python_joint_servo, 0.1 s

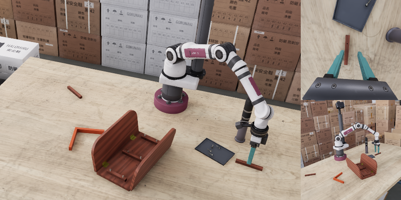R joints -53 57 70 -17 61 -45, 304 408 36, 0 0 -100, -99 14 0, 44. Camera 1606 227 1195, -79 -16 -59, -25 97 7
arm.servo_j([-0.931, 1.002, 1.227, -0.290, 1.065, -0.788])
arm.gripper.move(0.044)

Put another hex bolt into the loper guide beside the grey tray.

arm.servo_j([-0.910, 0.986, 1.223, -0.298, 1.090, -0.817])
